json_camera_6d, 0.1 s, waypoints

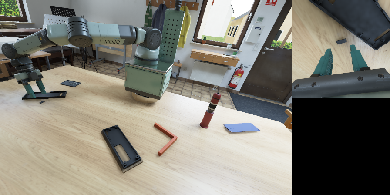R -581 -19 717, 18 91 37, 39 -41 83, 44. Camera 458, 12 -87 -49
{"arm": {"position": [-0.581, -0.019, 0.717], "rotation": [-0.905, 0.002, 0.426, 0.388, -0.410, 0.825], "gripper": 0.044}}

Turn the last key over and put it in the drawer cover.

{"arm": {"position": [-0.582, -0.020, 0.714], "rotation": [-0.819, -0.120, 0.561, 0.564, -0.346, 0.750], "gripper": 0.044}}
